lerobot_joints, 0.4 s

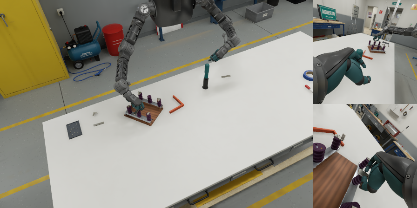R joints 40 43 -21 44 82 -63 -72, 626 -513 112, 8 -2 -100, 75 66 5, 8, tips 18 30 107, 18 61 108, 6 45 63, -10 43 56. L joints 7 42 -14 109 93 -70 -7, 417 154 217, -42 -56 -71, -76 65 -6, 19, tips 16 -23 124, 15 -70 125, 6 -44 74, -10 -40 66. Torso joints 424. Base. Camera 1788 -666 1340, -68 17 -71, 32 94 -8
{"right_j1.pos": 40.1, "right_j2.pos": 42.7, "right_j3.pos": -21.0, "right_j4.pos": 43.7, "right_j5.pos": 82.1, "right_j6.pos": -62.7, "right_j7.pos": -71.8, "right_grip.pos": 8, "right_thumb_x.pos": 17.6, "right_thumb_y.pos": 30.0, "right_thumb_z.pos": 106.7, "right_index_x.pos": 18.0, "right_index_y.pos": 61.3, "right_index_z.pos": 108.5, "right_middle_x.pos": 6.1, "right_middle_y.pos": 44.9, "right_middle_z.pos": 62.6, "right_ring_x.pos": -10.1, "right_ring_y.pos": 43.2, "right_ring_z.pos": 55.6, "left_j1.pos": 6.5, "left_j2.pos": 41.9, "left_j3.pos": -14.5, "left_j4.pos": 108.8, "left_j5.pos": 93.1, "left_j6.pos": -70.1, "left_j7.pos": -6.7, "left_grip.pos": 19, "left_thumb_x.pos": 15.5, "left_thumb_y.pos": -23.5, "left_thumb_z.pos": 123.8, "left_index_x.pos": 15.3, "left_index_y.pos": -70.3, "left_index_z.pos": 125.3, "left_middle_x.pos": 5.9, "left_middle_y.pos": -43.8, "left_middle_z.pos": 73.9, "left_ring_x.pos": -10.1, "left_ring_y.pos": -40.0, "left_ring_z.pos": 65.9, "t1.pos": 424.2, "forward.pos": 0.0, "left.pos": 0.0, "turn_left.pos": 0.0}

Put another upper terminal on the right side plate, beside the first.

{"right_j1.pos": 40.1, "right_j2.pos": 42.7, "right_j3.pos": -21.0, "right_j4.pos": 43.7, "right_j5.pos": 82.1, "right_j6.pos": -62.7, "right_j7.pos": -71.8, "right_grip.pos": 16, "right_thumb_x.pos": 17.1, "right_thumb_y.pos": 24.7, "right_thumb_z.pos": 106.7, "right_index_x.pos": 16.5, "right_index_y.pos": 69.1, "right_index_z.pos": 107.9, "right_middle_x.pos": 6.1, "right_middle_y.pos": 44.1, "right_middle_z.pos": 71.1, "right_ring_x.pos": -10.0, "right_ring_y.pos": 41.1, "right_ring_z.pos": 63.6, "left_j1.pos": 6.5, "left_j2.pos": 41.9, "left_j3.pos": -14.5, "left_j4.pos": 108.8, "left_j5.pos": 93.1, "left_j6.pos": -70.1, "left_j7.pos": -6.7, "left_grip.pos": 19, "left_thumb_x.pos": 15.8, "left_thumb_y.pos": -24.1, "left_thumb_z.pos": 123.9, "left_index_x.pos": 15.3, "left_index_y.pos": -70.6, "left_index_z.pos": 125.4, "left_middle_x.pos": 5.9, "left_middle_y.pos": -43.8, "left_middle_z.pos": 74.0, "left_ring_x.pos": -10.1, "left_ring_y.pos": -40.0, "left_ring_z.pos": 66.0, "t1.pos": 424.2, "forward.pos": 0.1, "left.pos": 0.0, "turn_left.pos": 0.0}
